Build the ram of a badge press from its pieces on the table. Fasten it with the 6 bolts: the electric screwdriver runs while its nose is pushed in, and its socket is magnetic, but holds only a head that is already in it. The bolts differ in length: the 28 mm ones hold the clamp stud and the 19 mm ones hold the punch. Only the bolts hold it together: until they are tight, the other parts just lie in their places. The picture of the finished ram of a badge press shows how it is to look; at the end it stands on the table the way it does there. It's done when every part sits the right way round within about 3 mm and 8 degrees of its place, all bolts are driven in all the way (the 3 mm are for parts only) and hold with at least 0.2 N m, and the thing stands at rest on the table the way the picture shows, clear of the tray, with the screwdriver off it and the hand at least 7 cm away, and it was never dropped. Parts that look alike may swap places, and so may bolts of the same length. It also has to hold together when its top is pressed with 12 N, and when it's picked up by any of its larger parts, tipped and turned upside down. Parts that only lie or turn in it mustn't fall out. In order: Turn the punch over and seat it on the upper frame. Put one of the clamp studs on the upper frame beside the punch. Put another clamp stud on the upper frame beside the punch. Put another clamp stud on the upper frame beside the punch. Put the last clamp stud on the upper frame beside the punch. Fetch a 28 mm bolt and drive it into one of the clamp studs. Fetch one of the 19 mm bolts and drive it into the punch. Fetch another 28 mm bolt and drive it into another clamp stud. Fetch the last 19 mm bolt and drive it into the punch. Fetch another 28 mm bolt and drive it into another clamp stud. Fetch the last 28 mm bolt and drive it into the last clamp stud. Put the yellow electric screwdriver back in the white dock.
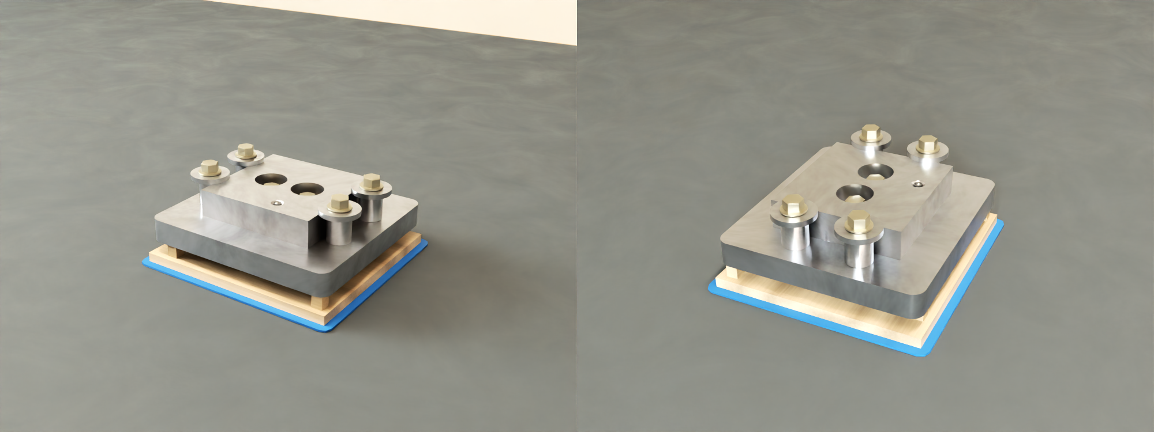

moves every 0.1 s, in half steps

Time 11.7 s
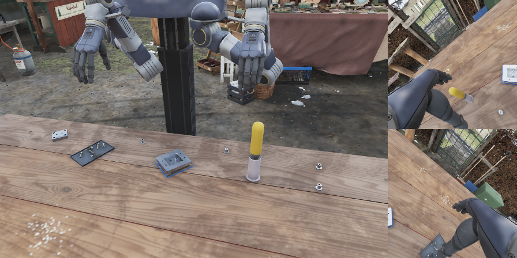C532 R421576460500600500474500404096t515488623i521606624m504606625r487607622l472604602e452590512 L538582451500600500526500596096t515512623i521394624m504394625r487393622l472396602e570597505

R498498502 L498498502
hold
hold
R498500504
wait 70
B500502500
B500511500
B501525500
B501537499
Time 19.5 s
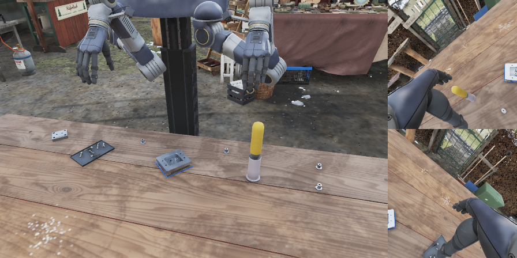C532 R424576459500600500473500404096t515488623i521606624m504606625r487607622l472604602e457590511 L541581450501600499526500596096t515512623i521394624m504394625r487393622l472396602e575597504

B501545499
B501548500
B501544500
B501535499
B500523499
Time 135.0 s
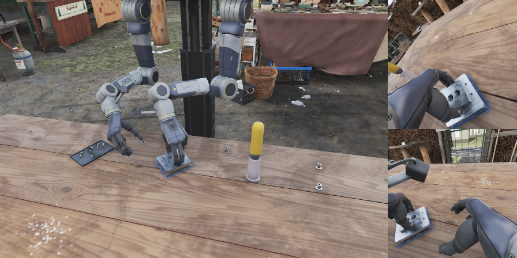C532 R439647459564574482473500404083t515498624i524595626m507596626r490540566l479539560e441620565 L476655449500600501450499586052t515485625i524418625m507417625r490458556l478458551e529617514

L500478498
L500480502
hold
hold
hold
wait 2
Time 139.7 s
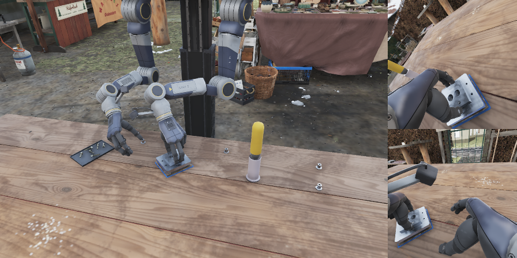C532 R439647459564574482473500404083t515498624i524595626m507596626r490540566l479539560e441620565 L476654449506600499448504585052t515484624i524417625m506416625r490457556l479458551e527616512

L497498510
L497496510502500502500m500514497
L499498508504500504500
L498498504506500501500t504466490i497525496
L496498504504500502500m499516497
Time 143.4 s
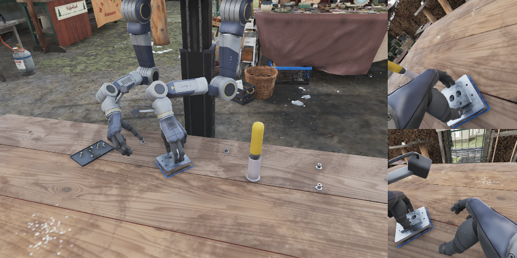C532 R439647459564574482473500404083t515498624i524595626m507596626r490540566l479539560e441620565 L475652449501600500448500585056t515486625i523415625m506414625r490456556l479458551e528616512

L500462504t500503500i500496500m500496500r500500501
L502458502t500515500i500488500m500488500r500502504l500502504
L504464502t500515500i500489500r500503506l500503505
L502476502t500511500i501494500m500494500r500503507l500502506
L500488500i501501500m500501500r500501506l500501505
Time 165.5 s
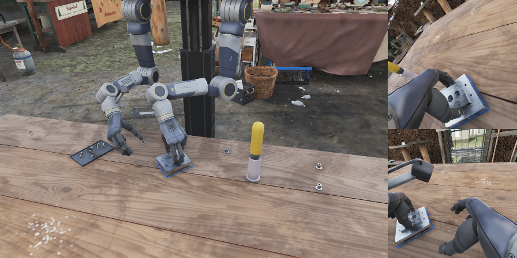C532 R439647459564574482473500404083t515498624i524595626m507596626r490540566l479539560e441620565 L475655449501600500448501585052t515486624i524421626m506417625r490457556l478458550e528616512

L500486502t500501500i499499500m500499500
L500474502t500502500i500498500m500498500
L500464504t500503500i500497500m500497500
L502460502t500510500i500491500m500490500r500502504l500502503
L502462500t500514499i500487499m500486500r500503506l500503505
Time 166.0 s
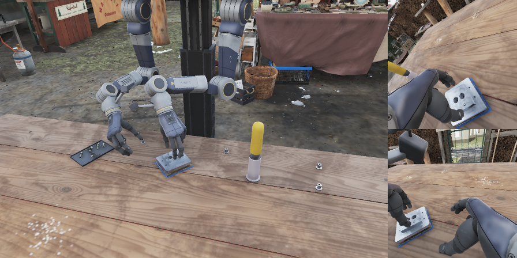C532 R439647459564574482473499404083t515498624i524595626m507596626r490540566l479539560e441620565 L475648449501600500448501585061t515491625i524416626m506413625r490457556l479458551e527616511

L502470500t500511500m500491500r500503507l500502507
L502482502t500505500m500498500r500501506
Lm500502500r500500504l500500504
L502496502
Lr500500501
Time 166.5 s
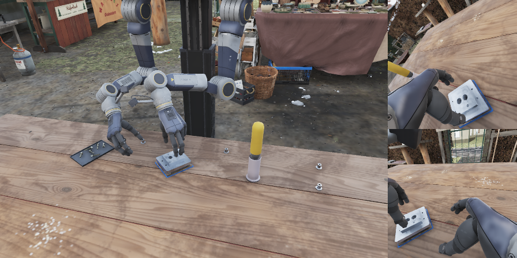C532 R439647459564574482473499404083t515498624i524595626m507596626r490540566l479539560e441620565 L475643449501600500448500585080t515501624i524406625m506405625r490460565l479461559e526615510

Lr500500501
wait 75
Lt500501500i499498501m500505499
Lt500504500i496495501m499522493
Lt500508499i493492499m499544473
Lt500509499i493492498m500543457
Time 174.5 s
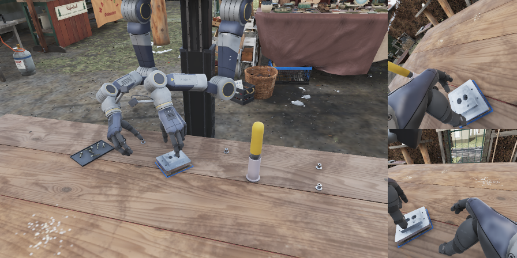C532 R439647459564574482473499404083t515498624i524595626m507596626r490540566l479539560e441620565 L475643449501600500448501585072t515507624i519399625m504441609r490460566l479461559e526615510

Lt500507499m501526462
Li498497499
Lm500502493
Lm500501495
hold
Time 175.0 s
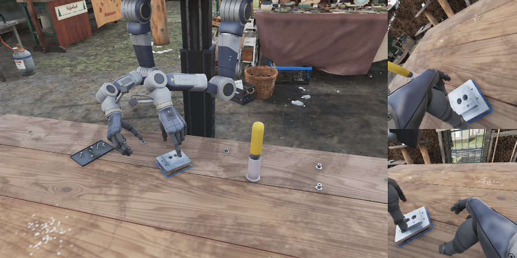C532 R439647459564574482473499404083t515498624i524595626m507596626r490540566l479539560e441620565 L475643449501600500448501585071t515512623i515395624m506457577r490460566l479461559e526615510

hold
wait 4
Rt500499500i499502500m499492499
Rt500496500i496506500m498469489
Rt500492500i493508499m499456471
Rt500491499i493507498m500460458
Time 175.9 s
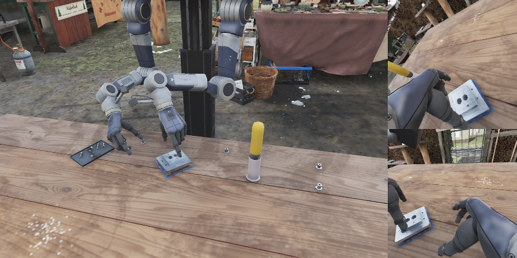C532 R439647459564574482473500404073t515492624i518603625m503557606r490540566l479539560e441620565 L475643449501600500448501585071t515512623i515395624m506457575r490460566l479461559e526615510

Rm503478465
Ri498502499
Rm500498493
Rm500500494
hold
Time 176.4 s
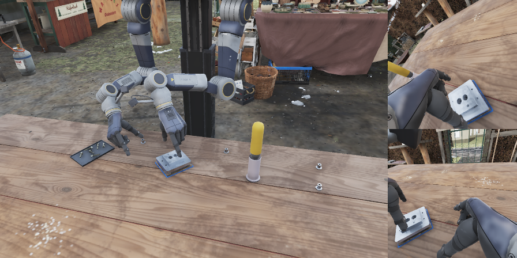C532 R439647459564574482473499404071t515488623i515604624m506544576r490540566l479539560e441620565 L475643449501600500448501585071t515512623i515395624m506457575r490460566l479461559e526615510

hold
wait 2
Rt500501500i500499500 Li500502501
Rt500509501i499491501 Lt500492501i499515502
Rt500515501i499488501 Lt500489501i499517498
Rt500515498i500492500 Lt500486501i500514497
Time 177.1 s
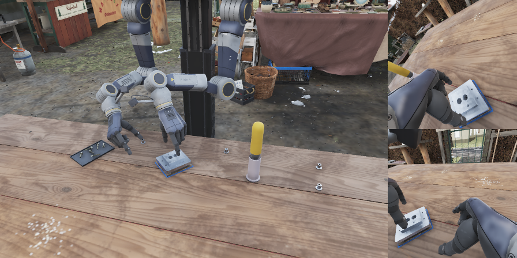C532 R439647459564574482473499404058t515496624i515594627m506544574r490540566l479539560e441620565 L475643449501600500448501585057t515505624i515408625m506457575r490460566l479461559e526615510

Rt500513492 Lt500489497i500510487
Rt501513484i501494491 Lt500489490i501511485
Rt501510485i500491486 Lt501488483i502510487
Rt501511490i501490483 Lt501491485i502510494
Rt501511496i501491489 Lt501489491i501509499
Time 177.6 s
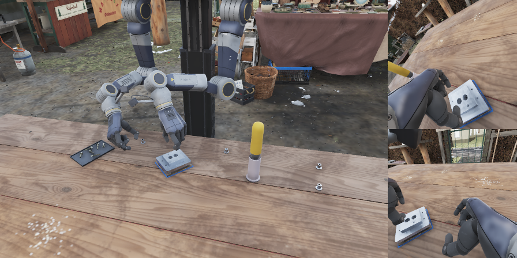C532 R439647459564574482473499404028t516518607i516579610m506544574r490540566l479539560e441620565 L475643449501600500448501585028t516485608i517427608m506457575r490460566l479461559e526615510

Rt500507499i501490495 Lt500489497i500505500
Ri501490499 Lt500494500
Ri501495500 Lt500497499i501506498m500500498r500500499l500500499
Ri500497500 Lt501492497i503513495m501500497r500500497l500500497
Lt502484493i504520490m501500497l501500497
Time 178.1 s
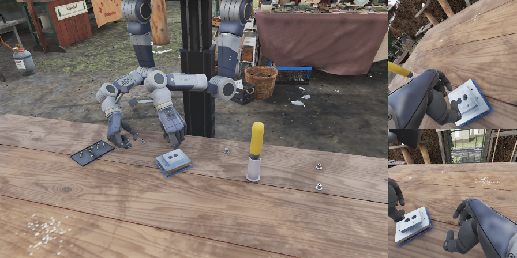C532 R439647459564574482473499404018t516524607i517569608m506544574r490540566l479539560e441620565 L475643449501600500448501585009t517473605i519439605m506457572r490460564l479461557e526615510

Rt501501500 Lt501485495i502513494m500500497r500500497
Rt501502499i501496499m500500499r500500499l500500499 Lt500504502i498490505m500500502r500500502l500500502
Rt501506498i502492497m500500497r500500497l500500498 Lt499510505i497485507r500500502l500500502
Rt501509497i502491496m500500497l500500497 Li497486506m500500502
Rt500500501i499503501m500500501r500500501l500500501 Lm500499501r500500501l500500502
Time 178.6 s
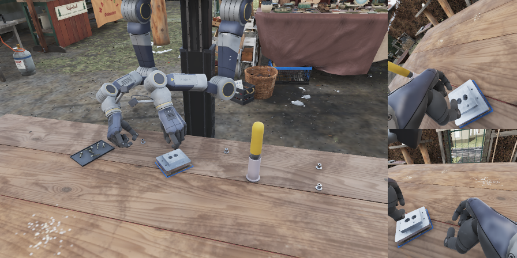C532 R439647459564574482473499404007t518531605i519561605m506544571r490540564l479539557e441620565 L475643449501600500448501585013t517473606i517433607m506457574r490460565l479461558e526615510

Lr500500501
hold
Rt500498500m500500501
hold
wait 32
R501498506500498502500
